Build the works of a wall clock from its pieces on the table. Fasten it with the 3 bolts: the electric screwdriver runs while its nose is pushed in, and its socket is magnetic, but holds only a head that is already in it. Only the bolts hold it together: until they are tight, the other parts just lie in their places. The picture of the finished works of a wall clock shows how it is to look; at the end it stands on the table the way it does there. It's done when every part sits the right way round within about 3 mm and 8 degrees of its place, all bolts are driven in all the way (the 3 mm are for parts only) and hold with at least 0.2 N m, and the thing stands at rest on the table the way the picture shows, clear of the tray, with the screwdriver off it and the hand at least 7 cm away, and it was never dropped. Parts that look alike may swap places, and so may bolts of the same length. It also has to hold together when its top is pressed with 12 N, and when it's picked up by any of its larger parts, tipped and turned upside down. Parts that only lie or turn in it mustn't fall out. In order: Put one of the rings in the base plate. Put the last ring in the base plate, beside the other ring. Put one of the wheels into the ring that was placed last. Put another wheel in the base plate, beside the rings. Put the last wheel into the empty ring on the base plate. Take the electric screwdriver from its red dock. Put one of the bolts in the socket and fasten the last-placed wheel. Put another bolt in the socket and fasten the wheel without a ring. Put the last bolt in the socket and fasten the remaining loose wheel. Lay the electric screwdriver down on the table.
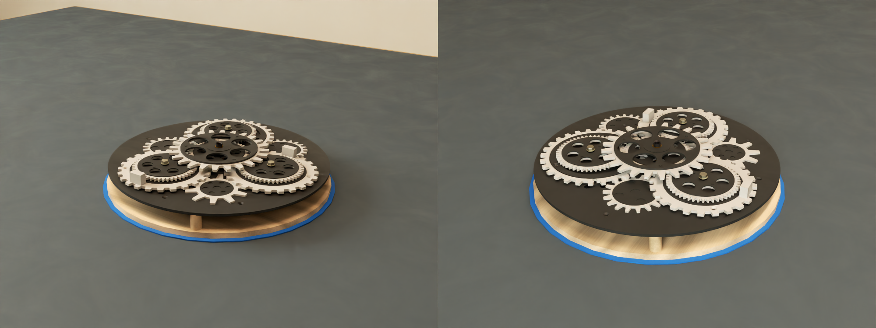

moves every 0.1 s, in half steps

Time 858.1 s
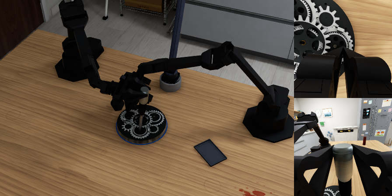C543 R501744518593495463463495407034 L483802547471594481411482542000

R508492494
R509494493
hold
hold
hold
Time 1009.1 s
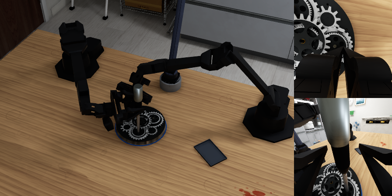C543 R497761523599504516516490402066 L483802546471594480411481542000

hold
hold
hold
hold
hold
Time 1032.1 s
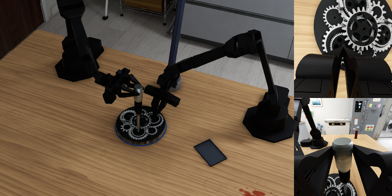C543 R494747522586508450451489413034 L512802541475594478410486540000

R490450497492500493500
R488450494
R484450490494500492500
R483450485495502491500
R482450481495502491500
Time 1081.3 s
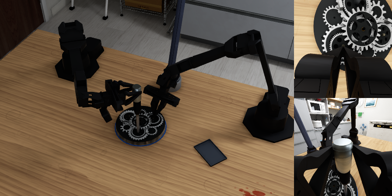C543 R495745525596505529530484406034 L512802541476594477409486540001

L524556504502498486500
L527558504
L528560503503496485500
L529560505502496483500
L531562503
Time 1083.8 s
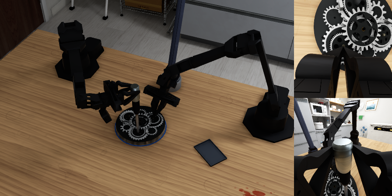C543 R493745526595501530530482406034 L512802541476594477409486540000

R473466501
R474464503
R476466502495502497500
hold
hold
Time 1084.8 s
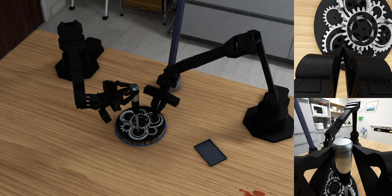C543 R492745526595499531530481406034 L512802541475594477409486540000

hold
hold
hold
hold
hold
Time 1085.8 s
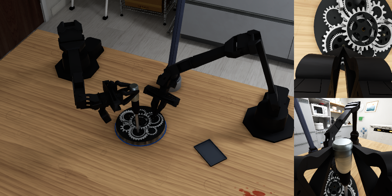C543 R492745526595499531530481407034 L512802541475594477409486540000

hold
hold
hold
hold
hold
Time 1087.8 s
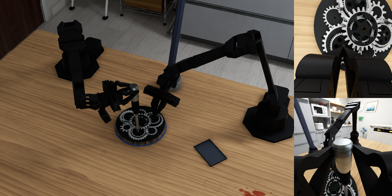C543 R492745526595499530530481406034 L512802541475594477409486540000

hold
hold
hold
hold
hold
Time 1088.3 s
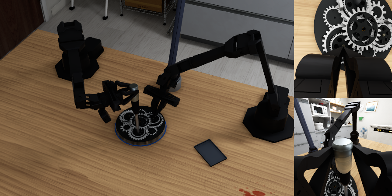C543 R492745526595499530530481406034 L512802541475594477409486540000

hold
hold
hold
hold
hold
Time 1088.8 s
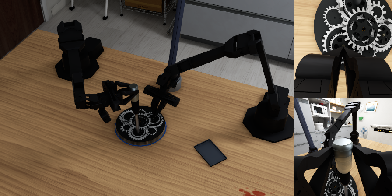C543 R492745526595499530530481406034 L512802541475594477409486540000

hold
hold
hold
hold
hold
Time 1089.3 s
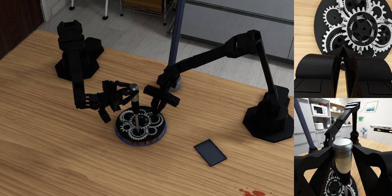C543 R492745526595499530530481406034 L512802541475594477409486540000

hold
hold
hold
hold
hold
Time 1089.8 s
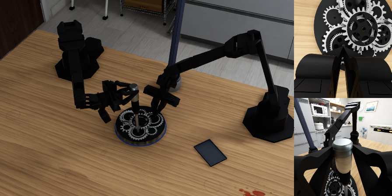C543 R492745526595499530530481406034 L512802541475594477409486540000

hold
hold
hold
hold
hold
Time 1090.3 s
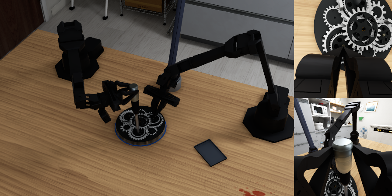C543 R492745526595499530530481406034 L512802541475594477409486540000

hold
hold
hold
hold
hold
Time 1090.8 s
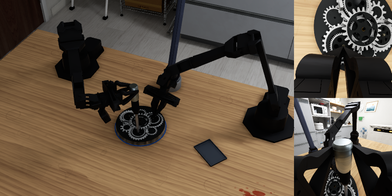C543 R492745526595499530530481406034 L512802541475594477409486540000

hold
hold
hold
hold
hold
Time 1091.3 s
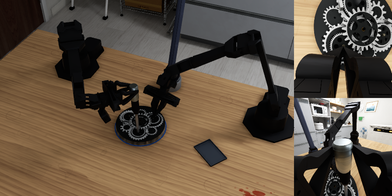C543 R492745526595499530530481406034 L512802541475594477409486540000

hold
hold
hold
hold
hold
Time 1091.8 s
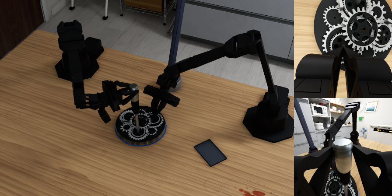C543 R492745526595499530530481406034 L512802541475594477409486540000

hold
hold
hold
hold
hold
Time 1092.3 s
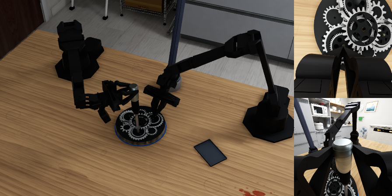C543 R492745526595499530530481406034 L512802541475594477409486540000

hold
hold
hold
hold
hold
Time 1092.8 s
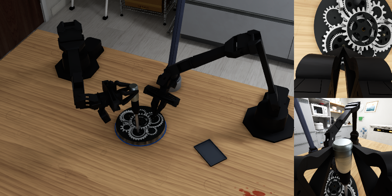C543 R492745526595499530530481406034 L512802541475594477409486540000

hold
hold
hold
hold
hold
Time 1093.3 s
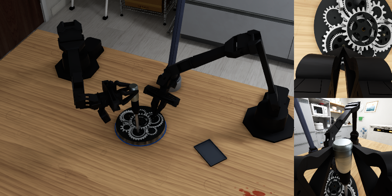C543 R492745526595499530530481406034 L512802541475594477409486540000

hold
hold
hold
hold
hold
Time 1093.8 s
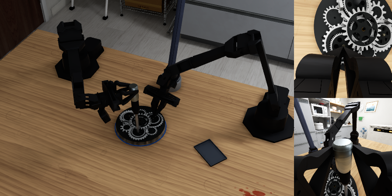C543 R491745526595499530530481406034 L512802541475594477409486540000

hold
hold
hold
hold
hold
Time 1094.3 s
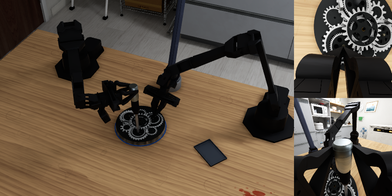C543 R491745526595499530530481406034 L512802541475594477409486540000

hold
hold
hold
hold
hold
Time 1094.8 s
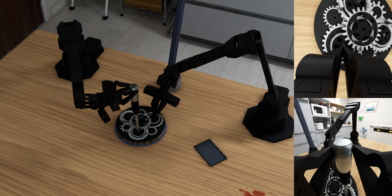C543 R491745526595499530530481406034 L512802541475594477409486540000

hold
hold
hold
hold
hold
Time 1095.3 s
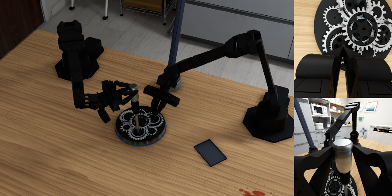C543 R491745526595499530530481406034 L512802541475594477409486540000

hold
hold
hold
hold
hold
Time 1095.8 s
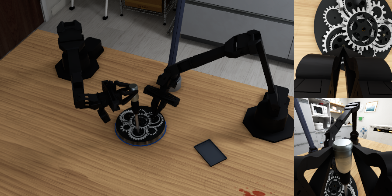C543 R491745526595499530530481406034 L512802541475594477409486540000

hold
hold
hold
hold
hold
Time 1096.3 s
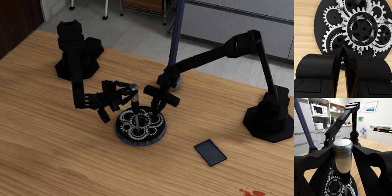C543 R491745526595499530529481406034 L512802541475594477409486540000

hold
hold
hold
hold
hold
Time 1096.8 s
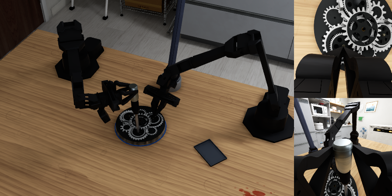C543 R491745526595499530529481406034 L512802541475594477409486540000

hold
hold
hold
hold
hold
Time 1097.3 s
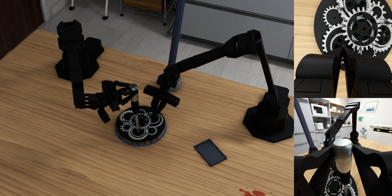C543 R491745526595499530529481406034 L512802541475594477409486540000

hold
hold
R486468501
R485460504495502497500
R487454506493502498500
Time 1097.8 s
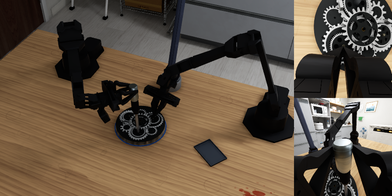C543 R491745526595499530529481406034 L512802541475594477409486540000

R489452506
R494452505
R498454504494502499500
R501454504
R505452503493502501500
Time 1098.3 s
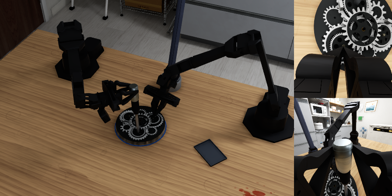C543 R492745526595500530529481406034 L512802541475594477409486540000

R507452505493500501500
R508452504493500501500
R510452503494500499500
R508452501
R507452499
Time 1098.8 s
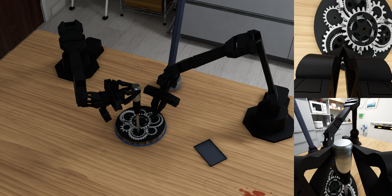C543 R494744526595504530531482406034 L512802541475594477409486540000

hold
hold
hold
hold
hold
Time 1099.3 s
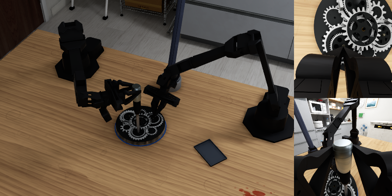C543 R494744526595504530531483406034 L512802541475594477409486540000

hold
hold
hold
hold
hold
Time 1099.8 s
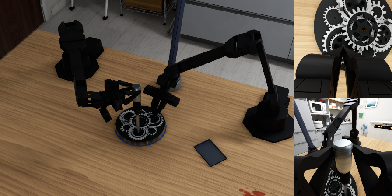C543 R494744526595504530530483406034 L512802541475594477409486540000

R502454503494500492526
R501460502495500494500
R501470502495500497500
R502478503496500498500
R502478503
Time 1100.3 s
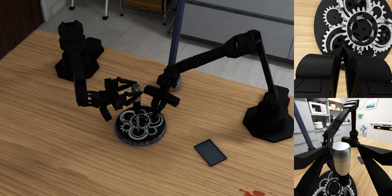C543 R494743525595503530530483406060 L512802541475594477409486540000

R501472504
R499464506493504498500
R499464506493512498500
R500466503493524498500
R501460504492534496500
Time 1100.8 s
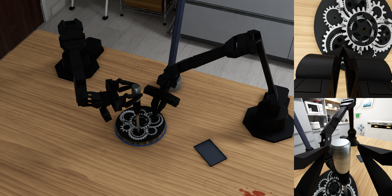C543 R495745524597503523524485404060 L512802541475594477409486540000

R501456502493544495500
R501458502493548495500
R500460500495550497500
R498462501495550497500
R497462502495552497500
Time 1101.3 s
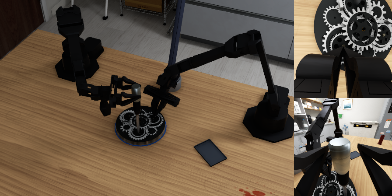C543 R495746522600503492492486401060 L512802541475594477409486540000

R495462504496552495500
R495462504496552495500
R494462502496552495500
R494462502498552494500
R493464503498550494500
